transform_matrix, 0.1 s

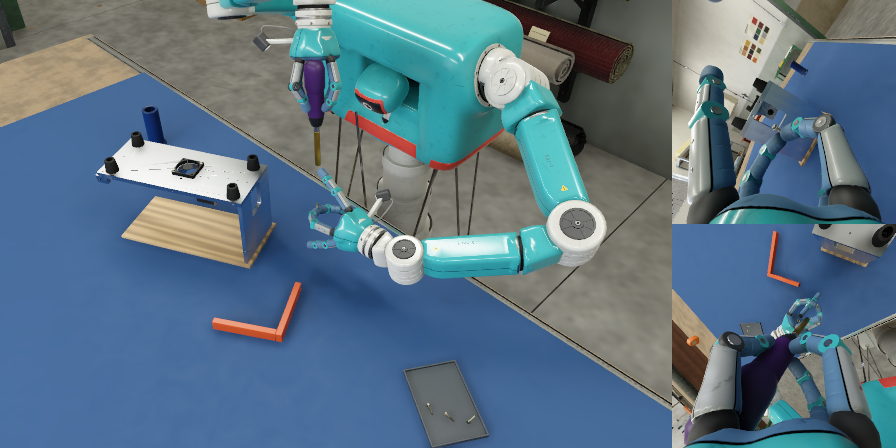R 423 118 355, 27 31 -91, -96 1 -28, 24, tips 0 -22 121, 16 0 118, 0 15 118, -20 0 120. L 428 117 127, 8 -100 0, -97 -8 -22, 0, tips 0 5 111, 81 0 120, 0 -6 111, -81 0 120. Base. Camera 1054 800 910, -53 -53 -66, -71 70 1
right matrix: 0.084 -0.959 0.270 0.423 -0.950 0.005 0.312 0.118 -0.301 -0.283 -0.911 0.355; gripper: 0.024; thumb: 0.000 -0.022 0.121; index: 0.016 0.000 0.118; middle: 0.000 0.015 0.118; ring: -0.020 0.000 0.120
left matrix: -0.222 -0.971 0.084 0.428 -0.023 -0.081 -0.996 0.117 0.975 -0.223 -0.004 0.127; gripper: 0.000; thumb: 0.000 0.005 0.111; index: 0.081 0.000 0.120; middle: 0.000 -0.006 0.111; ring: -0.081 0.000 0.120
base: 0.000 0.000 0.000

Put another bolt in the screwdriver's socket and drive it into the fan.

right matrix: 0.118 -0.957 0.264 0.423 -0.948 -0.030 0.316 0.117 -0.295 -0.288 -0.911 0.350; gripper: 0.009; thumb: 0.000 0.004 0.103; index: -0.006 -0.011 0.104; middle: -0.003 0.002 0.111; ring: 0.010 -0.010 0.099
left matrix: -0.222 -0.971 0.084 0.428 -0.023 -0.081 -0.996 0.117 0.975 -0.224 -0.004 0.127; thumb: 0.000 -0.001 0.107; middle: 0.000 0.005 0.101; ring: -0.082 0.000 0.119
